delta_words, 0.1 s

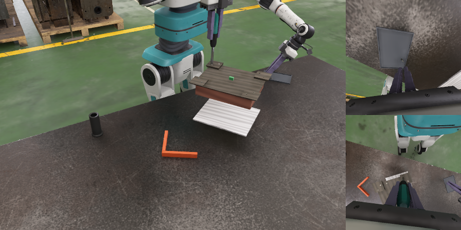R 166 475 1199, -1 100 2, 81 0 59, 27. L 500 758 1410, -50 86 5, -11 -1 -99, 8. Base. Camera 802, 0 59 81, 100 0 0

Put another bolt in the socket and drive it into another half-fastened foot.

R left 1 near 1 close 27 L right 0 open 1 B500500500
